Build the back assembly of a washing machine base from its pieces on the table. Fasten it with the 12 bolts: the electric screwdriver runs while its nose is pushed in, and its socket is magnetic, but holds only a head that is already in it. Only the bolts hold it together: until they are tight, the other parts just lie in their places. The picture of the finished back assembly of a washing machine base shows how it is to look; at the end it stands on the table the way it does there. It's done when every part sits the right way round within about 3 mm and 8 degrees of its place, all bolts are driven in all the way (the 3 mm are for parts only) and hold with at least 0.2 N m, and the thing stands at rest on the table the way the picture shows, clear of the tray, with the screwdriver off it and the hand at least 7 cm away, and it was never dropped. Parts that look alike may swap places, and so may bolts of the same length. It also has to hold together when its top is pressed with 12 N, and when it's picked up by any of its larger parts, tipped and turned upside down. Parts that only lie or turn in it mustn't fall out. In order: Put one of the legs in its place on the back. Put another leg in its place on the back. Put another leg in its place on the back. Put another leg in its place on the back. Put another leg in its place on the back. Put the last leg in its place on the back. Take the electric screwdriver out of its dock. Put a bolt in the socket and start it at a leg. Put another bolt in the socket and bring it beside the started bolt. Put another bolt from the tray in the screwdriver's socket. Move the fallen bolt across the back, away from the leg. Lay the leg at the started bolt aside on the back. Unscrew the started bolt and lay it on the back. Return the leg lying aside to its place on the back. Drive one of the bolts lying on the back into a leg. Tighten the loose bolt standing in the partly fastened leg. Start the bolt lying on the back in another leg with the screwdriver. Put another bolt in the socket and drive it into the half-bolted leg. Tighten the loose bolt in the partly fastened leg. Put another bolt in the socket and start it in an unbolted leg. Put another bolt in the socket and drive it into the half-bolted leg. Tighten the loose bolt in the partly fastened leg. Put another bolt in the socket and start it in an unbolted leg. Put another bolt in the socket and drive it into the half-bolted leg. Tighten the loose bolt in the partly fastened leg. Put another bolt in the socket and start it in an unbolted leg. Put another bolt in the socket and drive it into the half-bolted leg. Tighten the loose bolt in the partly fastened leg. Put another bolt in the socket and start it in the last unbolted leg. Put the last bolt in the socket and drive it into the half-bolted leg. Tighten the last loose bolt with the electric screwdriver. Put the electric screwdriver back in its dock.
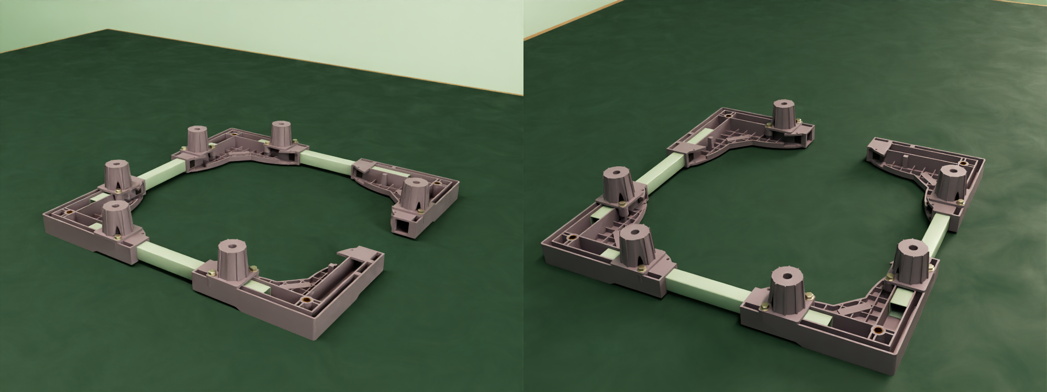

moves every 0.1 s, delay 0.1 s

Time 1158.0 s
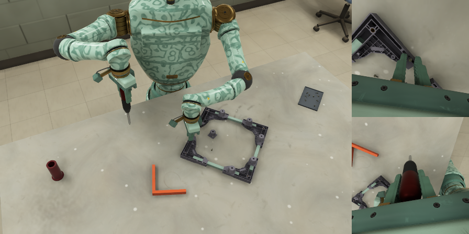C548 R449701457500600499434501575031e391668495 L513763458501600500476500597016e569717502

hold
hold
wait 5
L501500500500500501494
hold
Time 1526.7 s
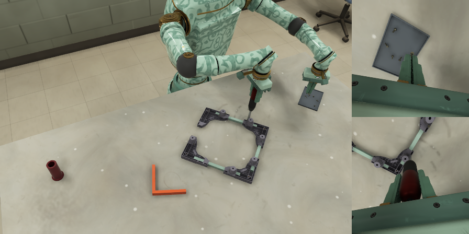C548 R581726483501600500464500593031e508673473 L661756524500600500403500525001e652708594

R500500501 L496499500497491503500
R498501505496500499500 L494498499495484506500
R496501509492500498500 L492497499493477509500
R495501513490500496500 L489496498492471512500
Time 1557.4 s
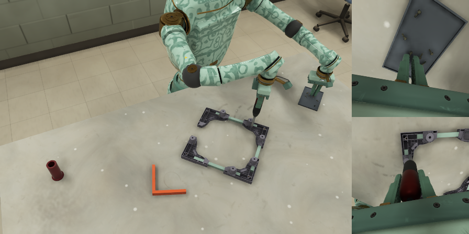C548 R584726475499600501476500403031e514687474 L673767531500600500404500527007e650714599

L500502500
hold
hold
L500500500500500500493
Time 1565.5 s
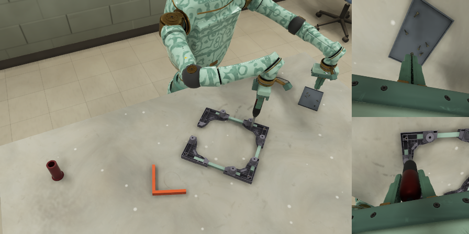C548 R584726473500600504476503403031e514687474 L673755531500600500404500526001e653709599

R498502484512500498500
R498504483513500498500
R498505484513500498500
R497505484513500497500
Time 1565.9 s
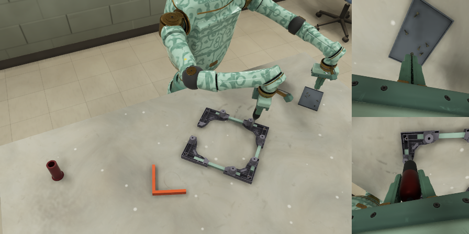C548 R583727466502597523476523406031e514689475 L673755531500600500404500526001e653709599

R497506484513500497500
R497506487511501498500
R498505492507500498500
R499502495504500499500
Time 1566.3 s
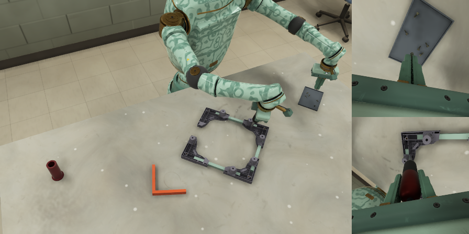C548 R581729460505591541477541412031e518690476 L673755531500600500404500526001e653709599

R499500497
R499498499
R499497499
R499494499
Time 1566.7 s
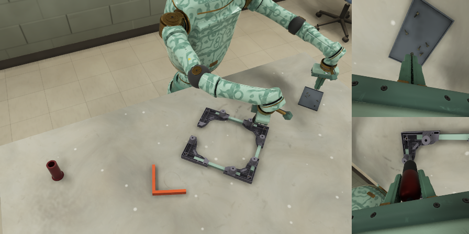C548 R581729459506590543477543413031e519689476 L673755531500600500404500526001e653709599

R500490500
R500485503497500500500
R499481505495500500500
R499482505496499500500
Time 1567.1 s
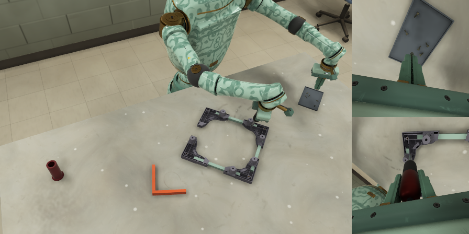C548 R581725459506592540477540411031e519688476 L673755531500600500404500526001e653709599

R500486504498498500500
R500488508496495499500
R499487515492489498500
R498488525488482497500
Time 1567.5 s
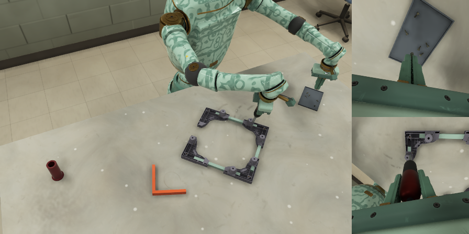C548 R581719462504594533483534407031e516685475 L673756531500600500404500526001e653709599

R498492533485476497500
R498495536484474498500
R498497535485475499500e496494498
R498499528488480500500
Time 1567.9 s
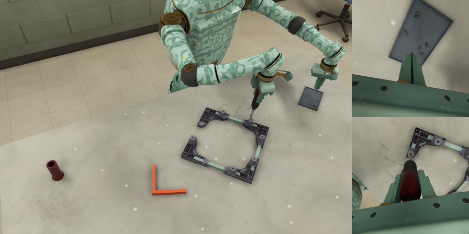C548 R581716476500599511518511402031e512685474 L673755531500600500404500526001e653709599

R498500519492486500500
R499500510496492500500
hold
R500499501
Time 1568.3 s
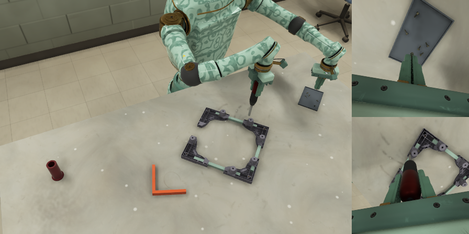C548 R580717483499600500536500407031e512684473 L673755531500600500404500526001e653709599

hold
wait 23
R500499501
R500501501
R500503501
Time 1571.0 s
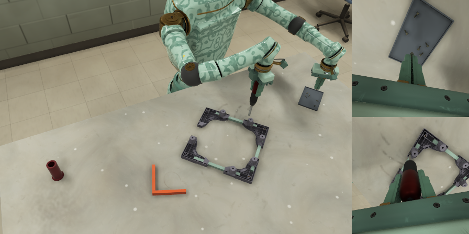C548 R580717483499600500536500407031e513684473 L673755531500600500404500526001e653709599

R499503501
R499503501
R500503501
R500503501
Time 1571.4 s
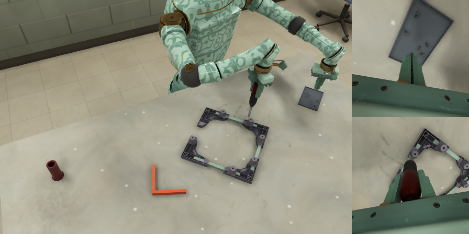C548 R580719483499600500536500407031e512685474 L673755531500600500404500526001e653709599

R500503501
R500503500
R500504500
R500504500
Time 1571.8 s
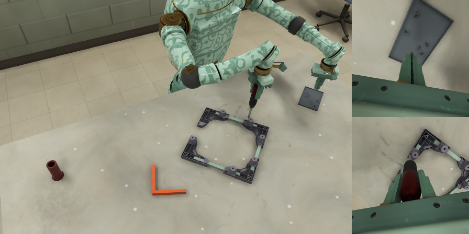C548 R581722483499600500536501407031e513687474 L673755531500600500404500526001e653709599

R500503500
R500503500
R500503501
R499503501
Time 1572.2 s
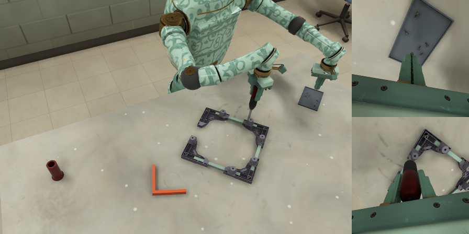C548 R581724482499600500536501407031e513689474 L673755531500600500404500526001e653709599

R499501500
R499500500
R500500501
R500500502
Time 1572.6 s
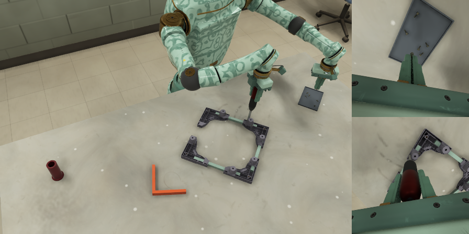C548 R581725482499600500536501407031e512690474 L673755531500600500404500526001e653709599

R499499502
hold
hold
R499500500
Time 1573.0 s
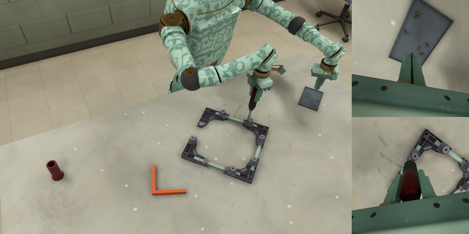C548 R581725483499600500536500407031e512690474 L673755531500600500404500526001e653709599

R500500500
R500501500
R500502500
R499503500
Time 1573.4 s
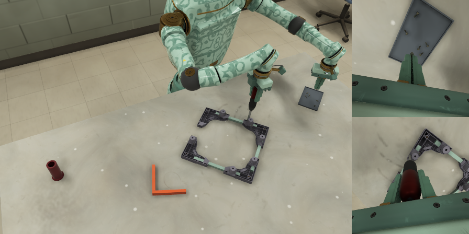C548 R581725483499600500536500407031e512690474 L673755531500600500404500526001e653709599

R499504500
R500504501
R500504501
R499505501
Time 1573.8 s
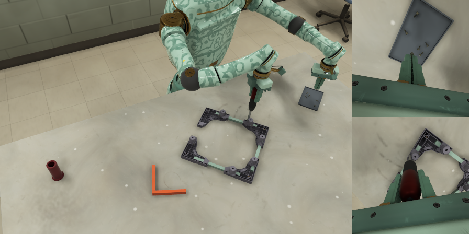C548 R581726483499600500536500407031e512691474 L673755531500600500404500526001e653709599

hold
R500503500
R500504500
hold
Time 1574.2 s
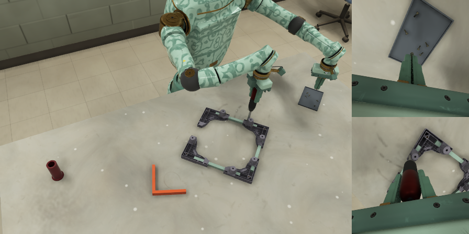C548 R581726483499600500536500407031e512691474 L673755531500600500404500526001e653709599

hold
R499504500
hold
R500504501
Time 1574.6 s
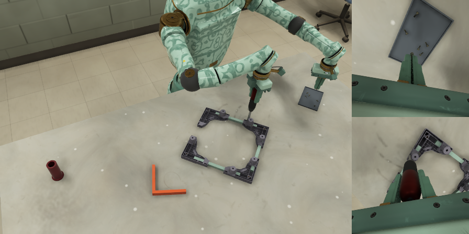C548 R581727483499600500536500407031e512692474 L673755531500600500404500526001e653709599

hold
R500504501
hold
R500504500
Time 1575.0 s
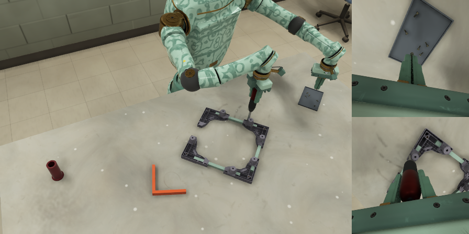C548 R581727483499600500536500407031e512692474 L673755531500600500404500526001e653709599

R499504500
hold
hold
R500503501
